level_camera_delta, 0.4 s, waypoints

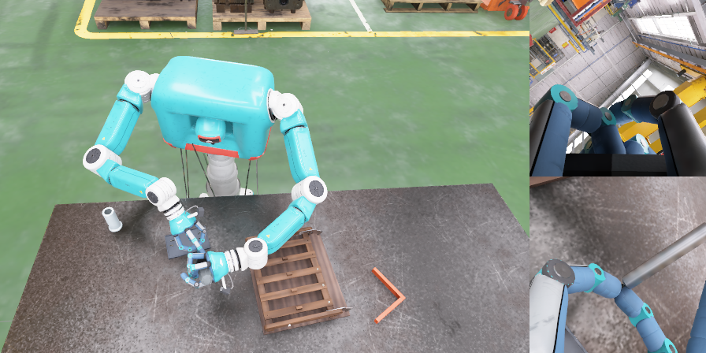R -169 990 545, 51 70 -49, -79 16 -60, 0, tips 0 -6 111, 89 0 115, 0 6 111, -92 0 112. L -186 900 408, -94 1 -33, 33 20 -92, 0, tips 0 0 113, 6 0 78, 0 -11 77, -8 0 77. Base. Camera 1105, 3 76 65, 100 -4 0

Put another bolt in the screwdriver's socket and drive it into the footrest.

R500500500500500500505t500497500i506500496m500503500r497500497 L500499500500500500500t500501500i515500440m502488440r486498440 B500500500
